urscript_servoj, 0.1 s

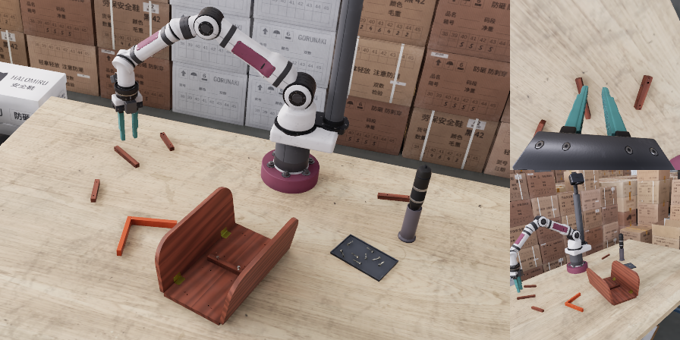R joints 87 53 76 -16 60 -144, 31 -493 51, 0 0 -100, -66 75 0, 26. Camera 1606 226 1195, -79 -16 -59, -25 97 7
servoj([1.5103, 0.9232, 1.3293, -0.2761, 1.0387, -2.5192])
rq_move(172)

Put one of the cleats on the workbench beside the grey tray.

servoj([1.5130, 0.9157, 1.3451, -0.2733, 1.0290, -2.5188])
